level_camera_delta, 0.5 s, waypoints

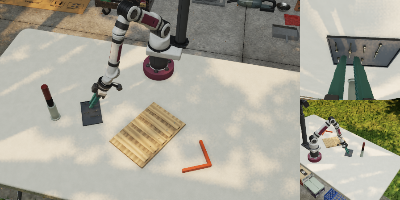R -280 1209 962, -49 87 -8, 16 0 -99, 14. Camera 1241, 1 77 63, 100 -1 0

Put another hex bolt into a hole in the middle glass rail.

R499515501500502500500
